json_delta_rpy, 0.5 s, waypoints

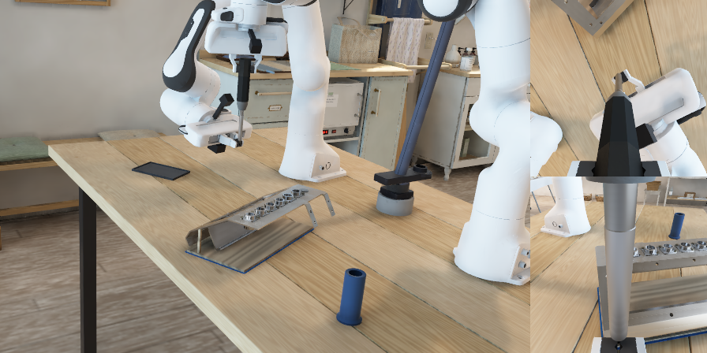R 415 -194 176, -25 95 -21, 97 26 0, 2. L 413 -183 372, -1 -1 -100, 95 -32 -1, 28. Camera 1229 1119 595, -54 -78 -31, -83 55 8

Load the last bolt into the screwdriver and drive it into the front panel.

{"right": {"position": {"x": 0.0, "y": 0.0, "z": 0.1}, "grip": 0.12}, "left": {"position": {"x": 0.0, "y": -0.1, "z": 0.3}, "rotation": {"roll": -0.2, "pitch": 0.1, "yaw": 0.0}, "grip": 0.00}}
